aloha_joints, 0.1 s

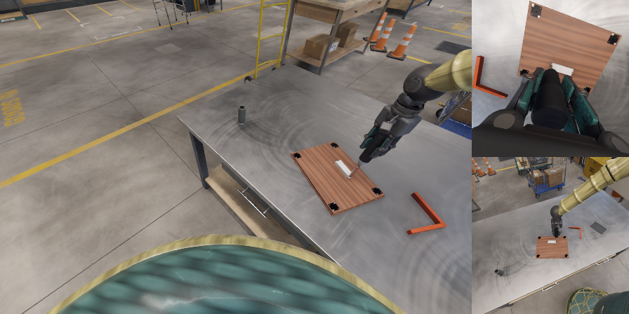R joints 153 29 4 117 137 43 84, 639 -357 192, 0 0 -100, 87 50 0, 34. Torso joints 579. Camera 126 14 663, 63 12 -77, 19 -98 0
[2.669, 0.508, 0.069, 2.038, 2.390, 0.755, 1.462, 0.31, 0.579]

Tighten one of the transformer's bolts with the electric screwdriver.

[2.668, 0.514, 0.072, 2.037, 2.394, 0.758, 1.457, 0.22, 0.579]
